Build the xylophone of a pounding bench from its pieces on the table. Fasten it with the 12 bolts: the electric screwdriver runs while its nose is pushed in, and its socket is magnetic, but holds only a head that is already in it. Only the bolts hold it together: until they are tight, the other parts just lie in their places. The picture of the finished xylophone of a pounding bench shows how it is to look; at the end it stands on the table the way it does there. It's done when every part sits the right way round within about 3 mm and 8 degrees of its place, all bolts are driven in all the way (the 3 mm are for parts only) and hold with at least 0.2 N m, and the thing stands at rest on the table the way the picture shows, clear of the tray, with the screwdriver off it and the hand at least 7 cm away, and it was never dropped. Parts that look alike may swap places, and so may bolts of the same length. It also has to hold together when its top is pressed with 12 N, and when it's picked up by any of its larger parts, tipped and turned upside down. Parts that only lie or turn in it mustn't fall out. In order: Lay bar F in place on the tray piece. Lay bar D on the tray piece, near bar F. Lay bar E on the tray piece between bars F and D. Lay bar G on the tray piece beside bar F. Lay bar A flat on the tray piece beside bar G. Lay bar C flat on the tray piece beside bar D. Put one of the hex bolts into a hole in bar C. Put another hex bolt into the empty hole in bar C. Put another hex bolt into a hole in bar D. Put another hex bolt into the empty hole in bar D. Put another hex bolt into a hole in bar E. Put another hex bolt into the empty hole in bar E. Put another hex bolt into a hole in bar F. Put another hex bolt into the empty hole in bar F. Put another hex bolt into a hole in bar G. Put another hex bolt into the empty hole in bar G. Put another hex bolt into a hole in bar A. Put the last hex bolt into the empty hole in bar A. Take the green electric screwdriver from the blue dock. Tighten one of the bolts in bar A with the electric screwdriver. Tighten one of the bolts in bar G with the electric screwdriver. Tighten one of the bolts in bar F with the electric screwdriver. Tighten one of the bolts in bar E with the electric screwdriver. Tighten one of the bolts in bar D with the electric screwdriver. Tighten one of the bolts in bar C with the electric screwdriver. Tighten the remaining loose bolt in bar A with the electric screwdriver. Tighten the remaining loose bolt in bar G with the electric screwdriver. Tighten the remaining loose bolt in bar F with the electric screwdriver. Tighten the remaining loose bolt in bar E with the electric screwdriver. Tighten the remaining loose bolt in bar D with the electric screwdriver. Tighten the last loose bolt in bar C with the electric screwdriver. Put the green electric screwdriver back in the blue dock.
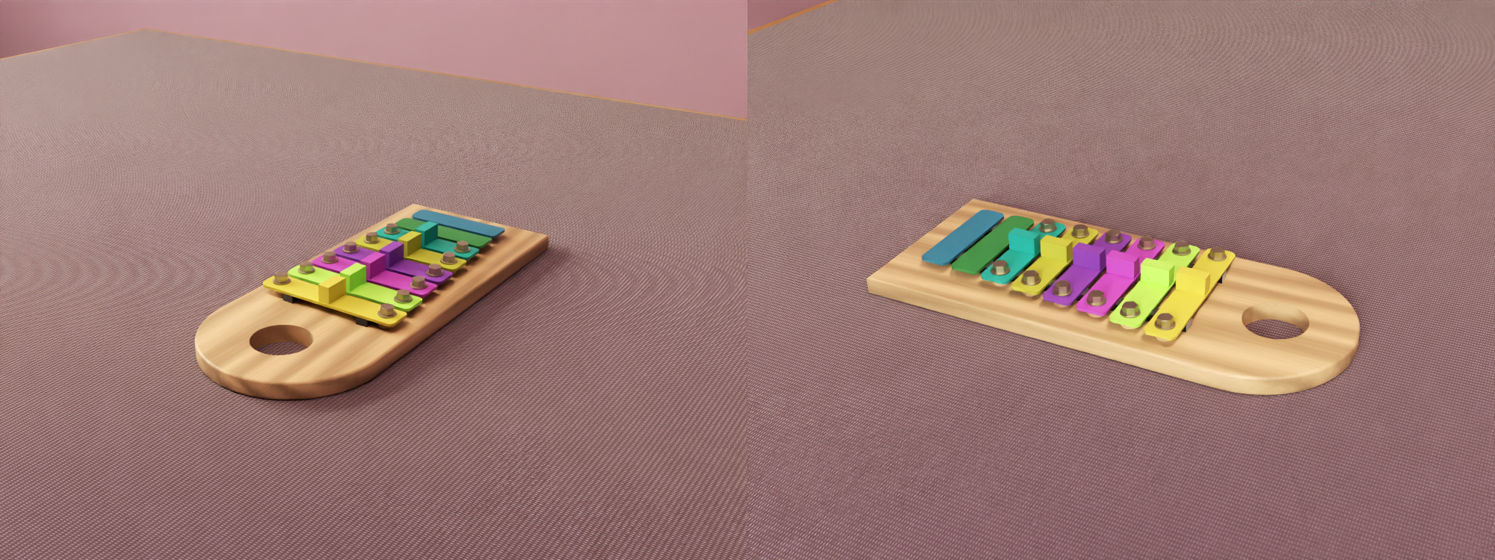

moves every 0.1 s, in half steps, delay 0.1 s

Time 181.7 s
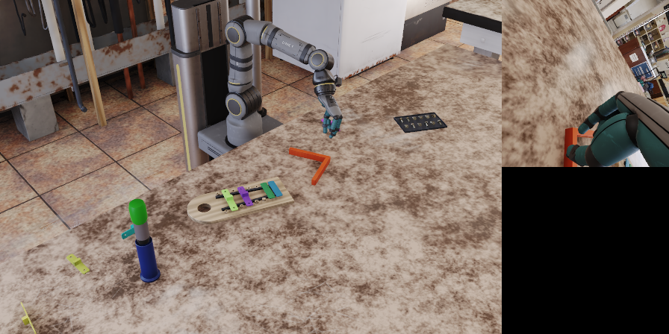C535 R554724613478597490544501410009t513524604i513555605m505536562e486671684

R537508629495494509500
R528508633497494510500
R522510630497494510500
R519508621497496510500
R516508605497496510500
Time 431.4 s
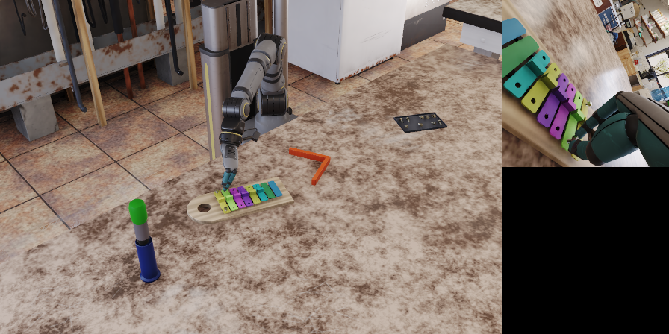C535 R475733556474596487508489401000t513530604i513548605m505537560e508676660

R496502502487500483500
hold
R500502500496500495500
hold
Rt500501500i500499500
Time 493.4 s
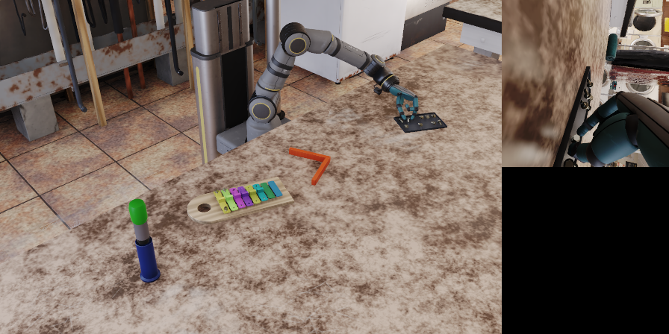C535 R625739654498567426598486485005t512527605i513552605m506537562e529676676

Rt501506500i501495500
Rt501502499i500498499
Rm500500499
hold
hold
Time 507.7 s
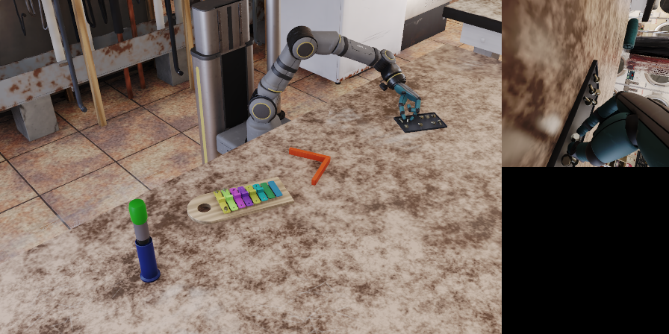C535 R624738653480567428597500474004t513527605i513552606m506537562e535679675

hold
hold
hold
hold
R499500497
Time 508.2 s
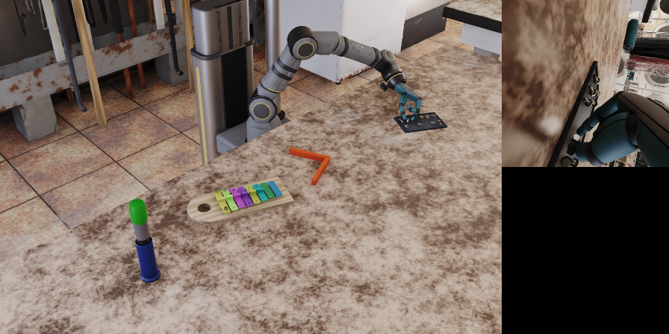C535 R625738653480567428597500474004t513527605i513552606m506537562e535679675

hold
hold
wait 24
R498500499497500489500
R498500499494500475500
R498500499493500473500
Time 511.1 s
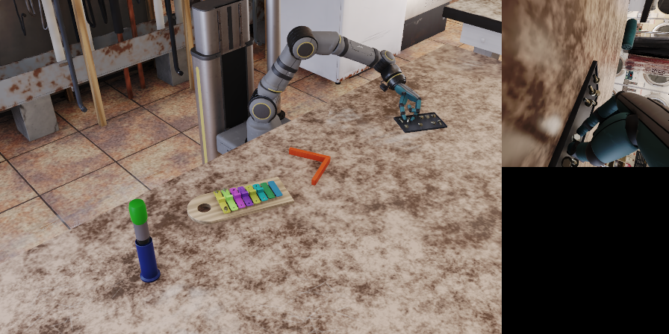C535 R625739653484567427596495474004t513527605i513552606m506537562e535679676

hold
hold
hold
hold
Rt501503500i500498500
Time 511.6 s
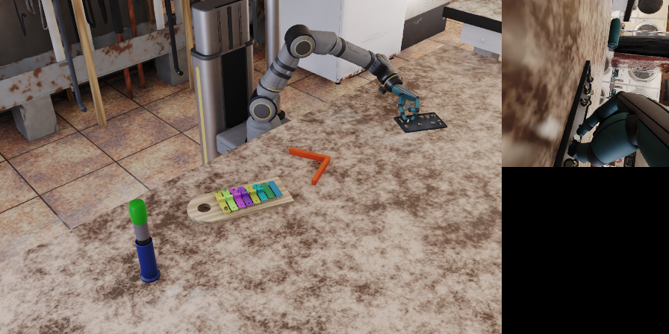C535 R625739653489566426596487474005t512527605i513552606m506537562e533678676

Rt501506500i500494500
Rt501506500
Rt501503499i500497499
Rm500500499
hold
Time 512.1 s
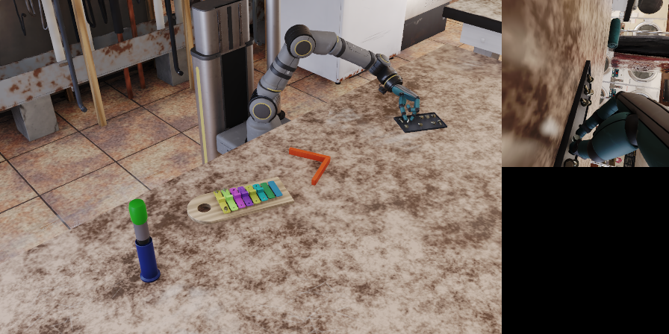C535 R625739653489566426596487474001t511529605i513549606m506537562e534678676

hold
Rm500499499
hold
hold
hold
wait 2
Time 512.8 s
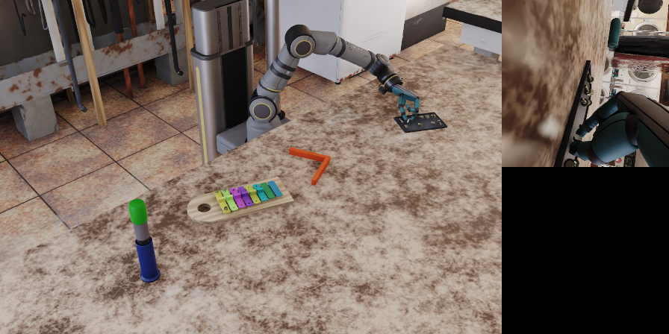C535 R625739653489566426596487474001t511529605i513549606m506536561e534678676

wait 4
Rt501501500i500499500
Rt499500500i500499500
Rt500499500i500501500
Rt500498500i500502500
Rt501498500
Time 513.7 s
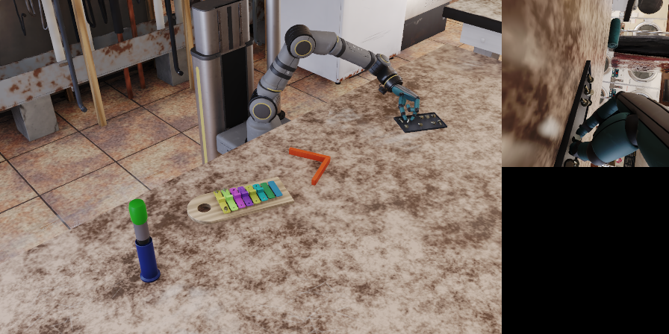C535 R625739653489566426596487474002t511528605i513550606m506536561e534678676

Ri500502500
Rt501498500
hold
hold
hold
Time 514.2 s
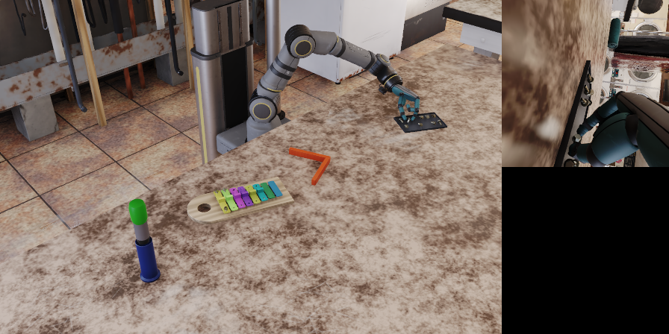C535 R625739653489566426596487474005t511526604i513552606m506536561e534678676

Rt501498500
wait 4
R498500499502500501500
R499500497503506507500t501500501
R500498496505512515500
R502500497507516520500
R502500497508516521500
R501500498505512515500t500501500
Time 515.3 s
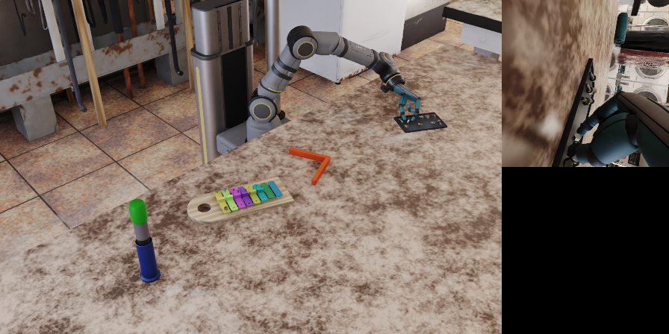C535 R625739653479567429595495468006t512526605i513553606m506536561e537680676

Rm500500501
Ri500499499
hold
hold
Rt501500499
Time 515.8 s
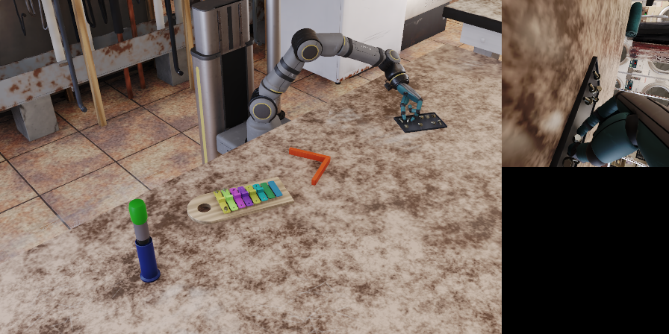C535 R625739653473567431593500464005t512527605i513551605m506536561e539682676

Rm499500501
hold
hold
hold
hold
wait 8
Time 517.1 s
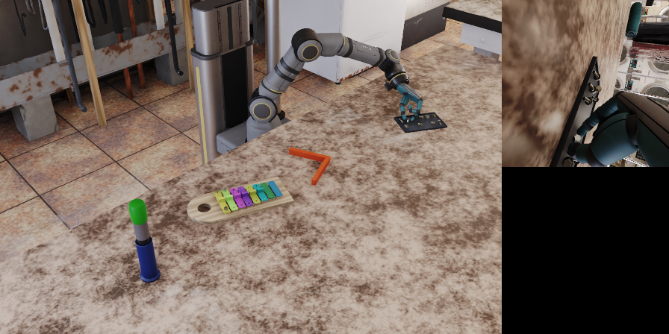C535 R625739653473567431593500464005t513527604i513551605m505536562e539682676

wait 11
R499498497
R500498496
R500498493
R499498495
R495498497500494500500
R491496499500484500500
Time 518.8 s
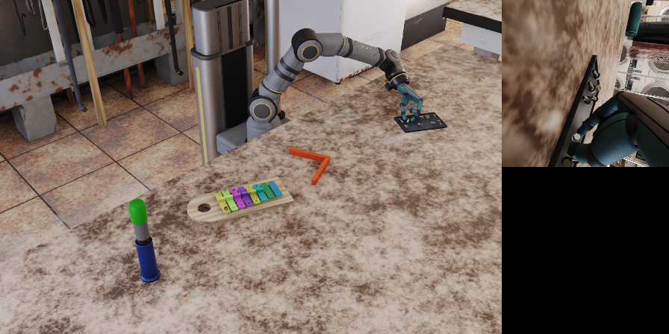C535 R625739653473567431593500464005t513527604i513551605m505536562e539681675

R490496501500480500500
hold
hold
R501500498
R503502499
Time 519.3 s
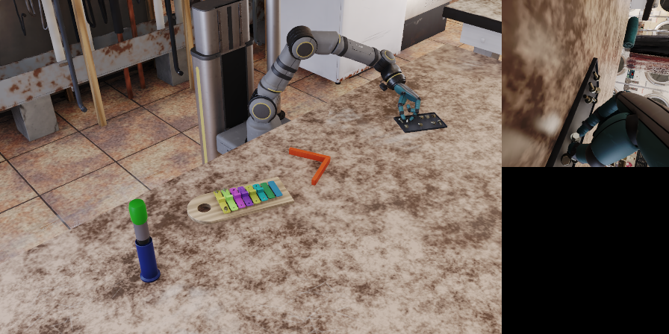C535 R624738653480567428596500473005t513527604i513551605m505536562e535679675

hold
R501500498
hold
hold
hold
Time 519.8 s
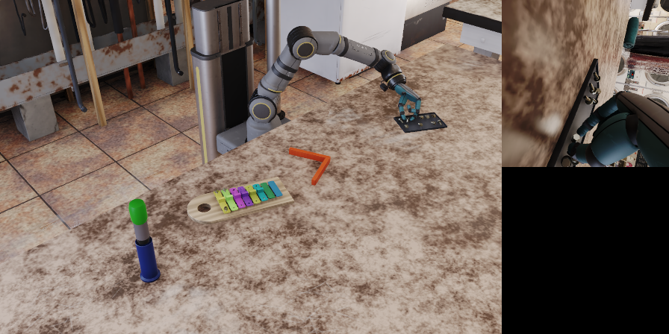C535 R624739653480567428596500473005t513527604i513551605m505536562e535679675

hold
hold
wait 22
Rt500498500i500502500
hold
hold
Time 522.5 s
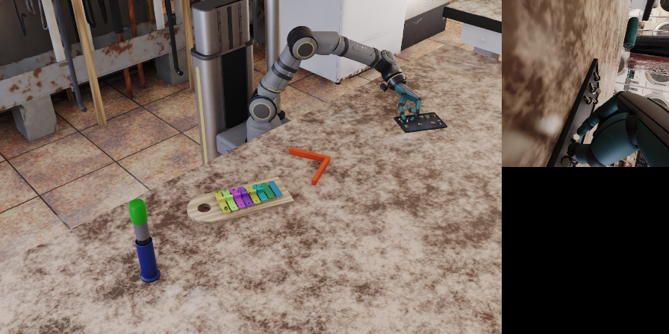C535 R624739653480567428596500473006t513526604i513552605m505536562e535679675

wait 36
R498498499
R498492499
R501486498500498500500
R504476498503496499500
R508466498505494499500t500502500i500499500
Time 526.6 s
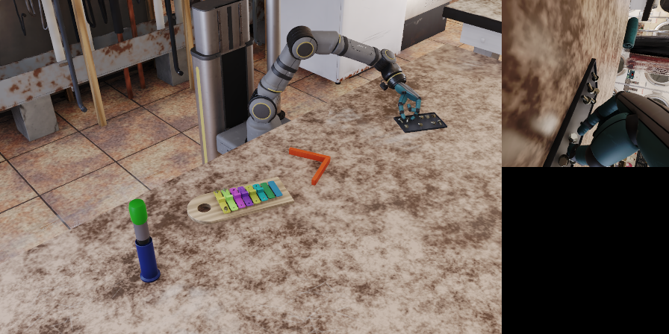C535 R624737653480567428596500473007t513525604i513553605m505536562e535679675

R515460498510488499500t500504499i500497499
R524462496515480498500t501513496i501488496m500500498
R536468494521472496500t502521492i503480492m500500497
R544474493525466497500t503521491i504481491
R549482492530462497500t502514494i502487494m500500497
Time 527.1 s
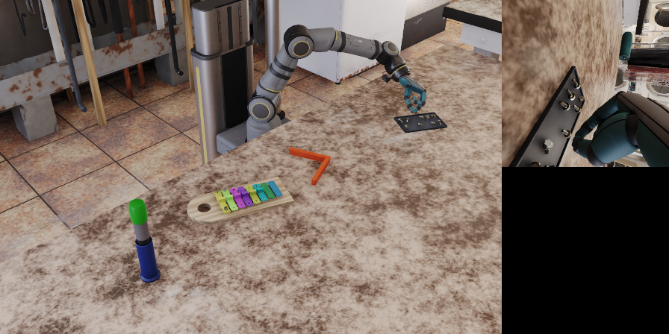C535 R630730653491575434599501488000t513536601i514543602m505536560e532678673

R549488492532460498500t502511496i502490496
R552490491532460498500t500491503i498509503m500500502
R552490491531462500500i497509503m500500504
R548490489527464502500
R543492491524468503500i499503501
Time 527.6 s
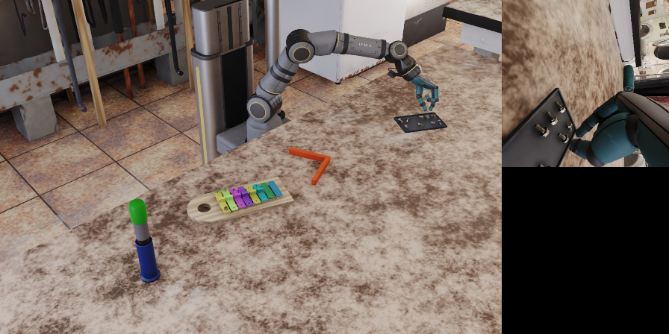C535 R641729652506587451599501515002t513529604i514551605m505536562e535680666

R531492491520476502500
R521494492513482501500
hold
hold
R501498498503498499500
